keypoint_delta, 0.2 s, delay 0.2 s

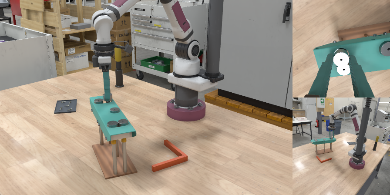R -140 398 1065, 1 100 1, 8 1 -100, 30. Camera 600, -1 36 93, 100 2 0

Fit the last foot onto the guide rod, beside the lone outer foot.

R499504500503500470498499530
